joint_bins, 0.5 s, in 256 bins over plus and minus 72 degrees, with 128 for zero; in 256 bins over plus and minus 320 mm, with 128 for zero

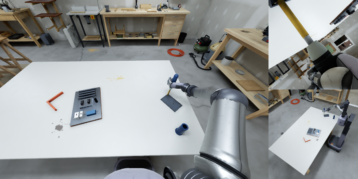R joints 105 35 2 62 -92 64 -53, 662 -298 900, 99 7 -10, -9 98 -17, 0, tips 14 54 99, 17 61 105, 4 32 101, -11 49 102. Torso joints 743. Base. Head 0 50. Camera 128 -2 1412, 65 0 -76, 0 -100 0

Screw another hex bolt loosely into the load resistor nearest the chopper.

129 128 128 129 128 128 128 0 128 128 128 128 128 128 128 128 128 128 128 128 128 128 128 128 128 128
